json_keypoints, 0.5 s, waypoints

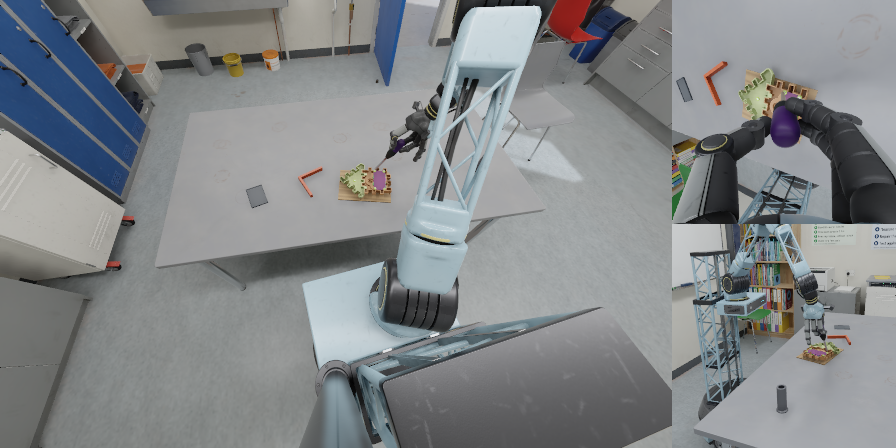R 651 -263 198, 16 40 -90, -13 -90 -42, 27, tips 0 -25 175, 30 10 177, 0 25 177, -30 95 176. Base. Camera 3 186 877, 47 -13 -88, -26 -96 0
{"arm": {"points": [631.2, -310.5, 306.4, 653.7, -241.8, 207.8, 647.5, -283.7, 188.2], "thumb": [0.0, -25.3, 175.1], "index": [30.3, 9.9, 177.4], "middle": [0.0, 24.7, 176.8], "ring": [-30.3, 94.7, 176.0]}, "base": [0.0, 0.0, 0.000]}

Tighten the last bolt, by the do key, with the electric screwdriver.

{"arm": {"points": [637.0, -282.9, 327.7, 652.7, -237.9, 216.5, 647.9, -268.2, 208.1], "thumb": [0.0, -1.8, 165.4], "index": [30.3, -3.6, 171.6], "middle": [0.0, 1.7, 167.9], "ring": [-30.3, 94.5, 176.1]}}
